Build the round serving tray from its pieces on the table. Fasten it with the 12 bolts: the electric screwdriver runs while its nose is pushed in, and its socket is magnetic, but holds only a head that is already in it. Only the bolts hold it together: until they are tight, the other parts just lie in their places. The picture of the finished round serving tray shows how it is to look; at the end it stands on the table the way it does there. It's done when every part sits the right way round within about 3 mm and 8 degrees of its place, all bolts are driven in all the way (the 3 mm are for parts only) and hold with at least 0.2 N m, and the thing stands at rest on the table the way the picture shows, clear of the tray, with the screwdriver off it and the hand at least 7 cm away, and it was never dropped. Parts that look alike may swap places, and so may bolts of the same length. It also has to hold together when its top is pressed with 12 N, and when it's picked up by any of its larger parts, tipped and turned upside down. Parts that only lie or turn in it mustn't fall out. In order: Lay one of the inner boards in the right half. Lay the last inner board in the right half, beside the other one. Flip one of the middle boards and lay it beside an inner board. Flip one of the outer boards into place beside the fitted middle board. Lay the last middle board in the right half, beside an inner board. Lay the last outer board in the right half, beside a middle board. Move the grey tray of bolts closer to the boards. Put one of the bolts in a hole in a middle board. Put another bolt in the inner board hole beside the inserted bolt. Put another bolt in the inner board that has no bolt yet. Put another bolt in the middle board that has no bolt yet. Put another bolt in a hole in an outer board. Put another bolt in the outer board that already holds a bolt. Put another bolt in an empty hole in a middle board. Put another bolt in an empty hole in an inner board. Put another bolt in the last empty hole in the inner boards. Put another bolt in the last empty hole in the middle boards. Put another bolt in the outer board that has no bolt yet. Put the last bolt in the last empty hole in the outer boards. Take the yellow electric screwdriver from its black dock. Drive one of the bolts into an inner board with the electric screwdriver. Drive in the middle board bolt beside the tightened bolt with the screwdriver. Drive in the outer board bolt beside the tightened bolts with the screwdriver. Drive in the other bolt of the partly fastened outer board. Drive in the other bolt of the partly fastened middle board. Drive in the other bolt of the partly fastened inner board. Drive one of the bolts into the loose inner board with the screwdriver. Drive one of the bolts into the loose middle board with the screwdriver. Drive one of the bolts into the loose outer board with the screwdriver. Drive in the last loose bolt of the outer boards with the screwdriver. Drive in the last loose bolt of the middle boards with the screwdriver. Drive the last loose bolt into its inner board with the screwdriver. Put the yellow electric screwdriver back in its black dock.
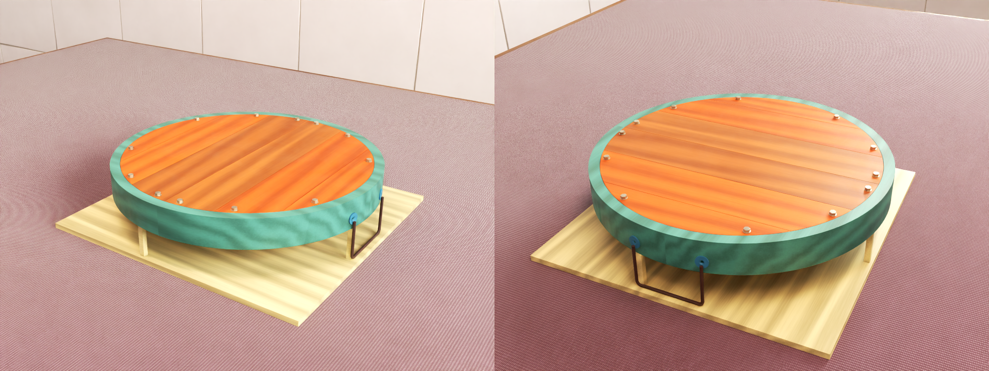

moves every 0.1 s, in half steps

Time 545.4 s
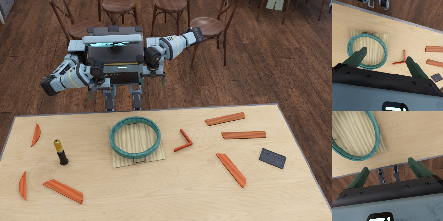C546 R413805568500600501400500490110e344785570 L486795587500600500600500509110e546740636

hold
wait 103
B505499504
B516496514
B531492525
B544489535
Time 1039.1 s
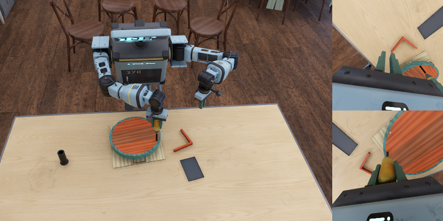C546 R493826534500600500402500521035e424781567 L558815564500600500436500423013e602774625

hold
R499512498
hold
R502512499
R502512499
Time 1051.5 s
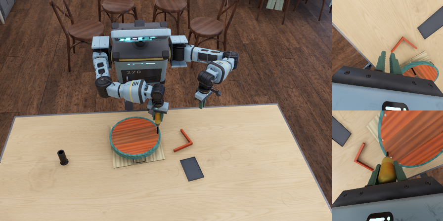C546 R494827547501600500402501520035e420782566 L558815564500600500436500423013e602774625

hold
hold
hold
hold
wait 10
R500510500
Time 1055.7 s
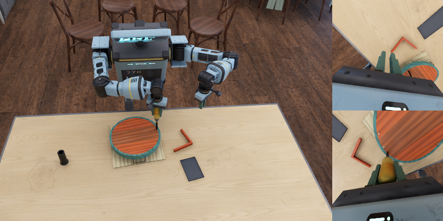C546 R493824554501600500402500520035e417780566 L558815563500600500436500423013e602774625

R500506500
R500510500
R500514500
R500516500
R500516500
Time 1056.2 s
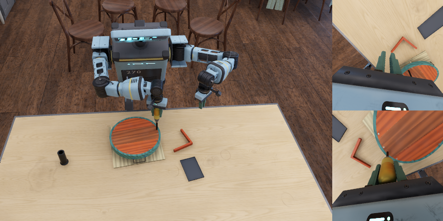C546 R493825554500600500402500520035e417781566 L558815563500600500436500423013e602774625

R500512500
hold
hold
R502512499
hold
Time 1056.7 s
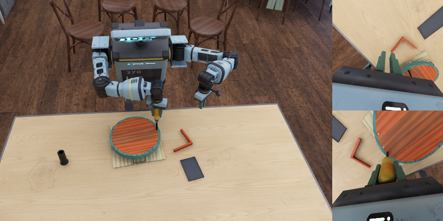C546 R493826554500600500402500520035e417781566 L558815564500600500436500423013e602774625

hold
hold
hold
R502512499
hold
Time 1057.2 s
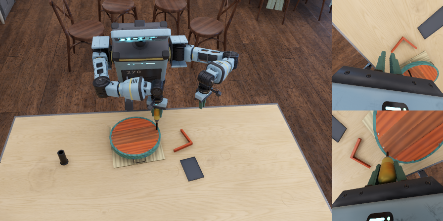C546 R493826554500600500402500520035e417781566 L558815564500600500436500423013e602774625

hold
hold
hold
hold
hold
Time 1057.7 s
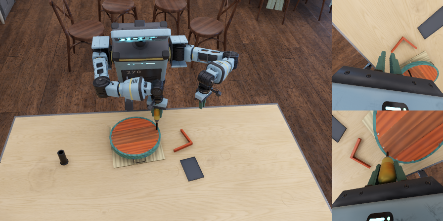C546 R493826554500600500402500520035e417781566 L558815564500600500436500423013e602774625

hold
hold
hold
R502512499
hold
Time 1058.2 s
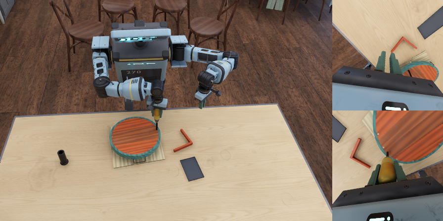C546 R493826554500600500402500520035e417782566 L558815564500600500436500423013e602774625

R501512498
hold
hold
hold
hold
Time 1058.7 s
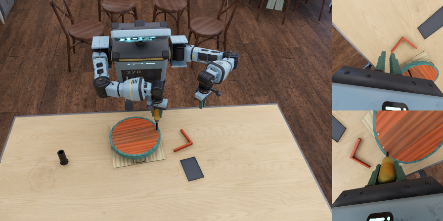C546 R493826554500600501402500520035e417782566 L558815564500600500436500423013e602774625

hold
hold
hold
hold
R500510500
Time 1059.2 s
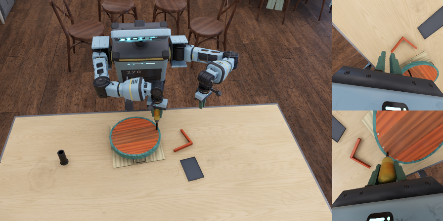C546 R493826554500600501402500520035e417782566 L558815564500600500436500423013e602774625

hold
hold
hold
R500512500
R499512498
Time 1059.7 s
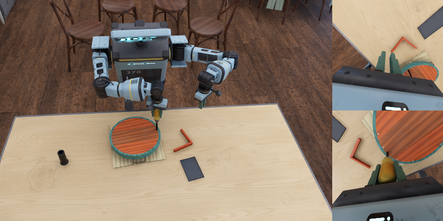C546 R493826554500600500402500520035e417782566 L558815564500600500436500423013e602774625

hold
hold
hold
hold
hold
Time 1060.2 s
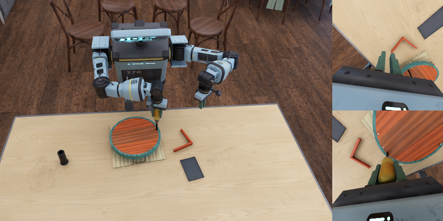C546 R493827554500600500402500520035e417782566 L558815564500600500436500423013e602774625

hold
hold
hold
R502510499
R502512499
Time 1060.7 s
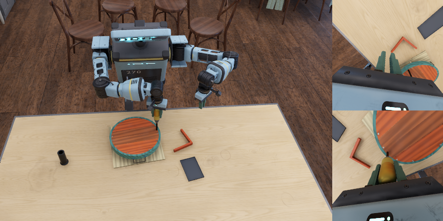C546 R493827554500600500402500520035e417782566 L558815564500600500436500423013e602774625

hold
hold
hold
hold
hold
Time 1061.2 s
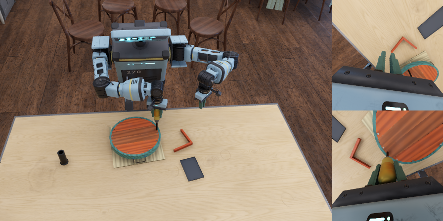C546 R493827554500600500402500520035e417782566 L558815564500600500436500423013e602774625

hold
hold
hold
hold
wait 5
R502506499
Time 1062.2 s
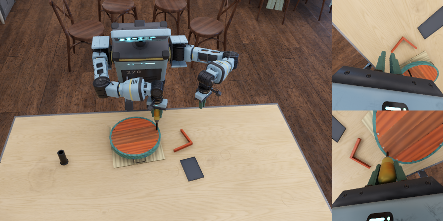C546 R493827554500600500402500520035e417782566 L558815564500600500436500423013e602774625

R500486500
R497468505
R488464522
R477468538
R474484541
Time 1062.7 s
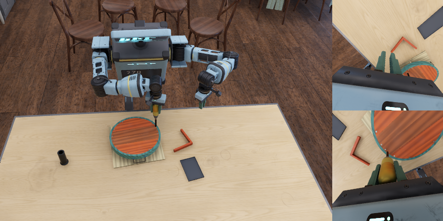C546 R490820559501600500402501520035e414779565 L558815563500600500436500423013e602774625

R477496538
R480504531
R486508523
R494512514
R498512507
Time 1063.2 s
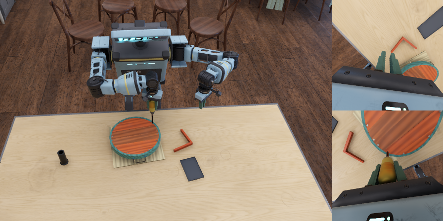C546 R486822566501600500402501520035e409780565 L558815563500600500436500423013e602774625

R500508500
hold
R500498500
hold
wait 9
R500500500
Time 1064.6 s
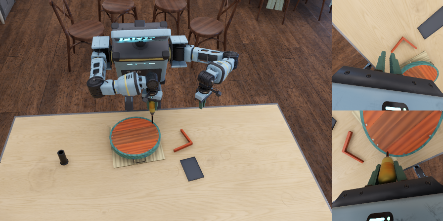C546 R486823566501600500402500520035e409781565 L558815563500600500436500423013e602774625

R500502500
R500504500
R500504500
R500506500
R500506500
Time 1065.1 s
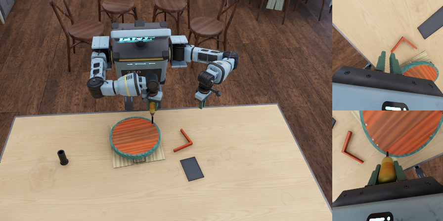C546 R486824566501600500402500520035e409781565 L558815563500600500436500423013e602774625

R500510500
R500514500
R500516500
R500516500
hold
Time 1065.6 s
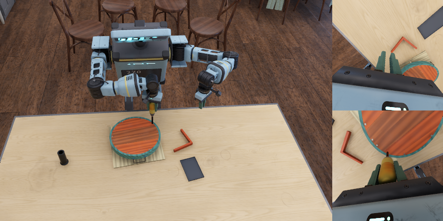C546 R486825566500600500402500520035e409782565 L558815563500600500436500423013e602774625

hold
hold
R502510499
hold
R499510498
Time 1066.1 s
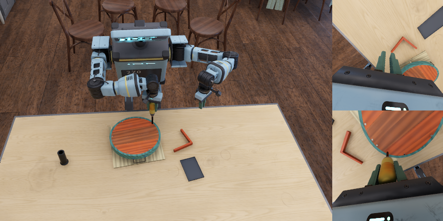C546 R486826566500600500402500520035e409782565 L558815564500600500436500423013e602774625

R499510498
hold
hold
R500510500
hold
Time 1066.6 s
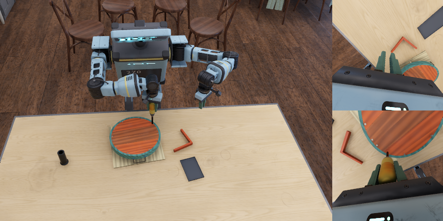C546 R486826566500600500402500520035e409783564 L558815564500600500436500423013e602774625

hold
R501510498
hold
hold
hold
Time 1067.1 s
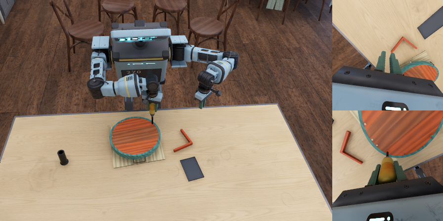C546 R486826566500600501402500520035e409783564 L558815564500600500436500423013e602774625

R500510500
hold
hold
hold
hold
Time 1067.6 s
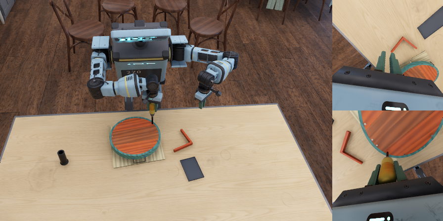C546 R486826566500600500402500520035e409783564 L558815564500600500436500423013e602774625

hold
hold
R499510498
hold
hold
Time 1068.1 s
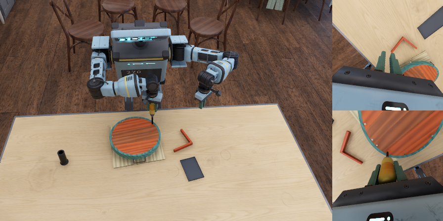C546 R486826566500600501402500520035e409783564 L558815564500600500436500423013e602774625

hold
hold
hold
hold
R500510500
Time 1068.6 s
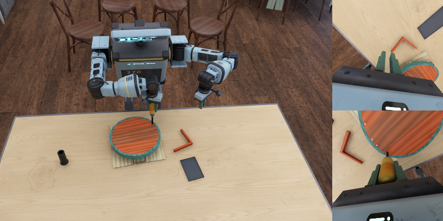C546 R486826566500600501402500520035e409783564 L558815564500600500436500423013e602774625

hold
R499510498
R499510498
hold
hold
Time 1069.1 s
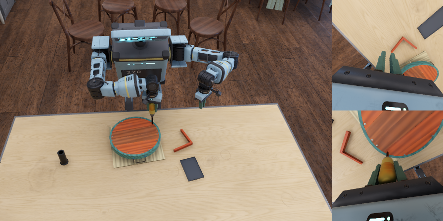C546 R486827566501600501402500520035e409783564 L558815564500600500436500423013e602774625

R500510500
hold
hold
hold
hold
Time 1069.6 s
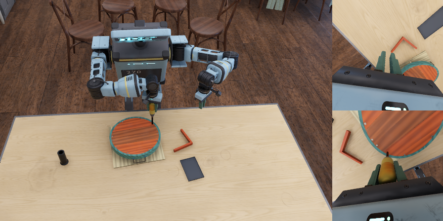C546 R486827566500600500402500519035e409783564 L558815564500600500436500423013e602774625

hold
R502510499
hold
hold
R500512500
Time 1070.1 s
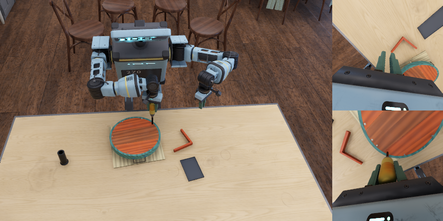C546 R486827566500600500402500520035e409783564 L558815564500600500436500423013e602774625

hold
hold
hold
hold
hold
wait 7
